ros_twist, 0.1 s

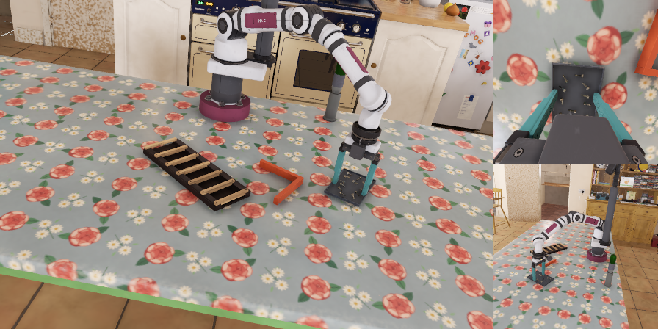R 363 402 18, 0 -1 -100, -39 -92 1, 71. Camera 1395 191 644, -86 -6 -51, -13 98 12

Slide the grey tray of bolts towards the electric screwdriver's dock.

twist: {linear: {x: -0.081, y: -0.061, z: -0.003}, angular: {x: 0.00, y: -0.02, z: 0.69}}
gripper: {position: 0.078}
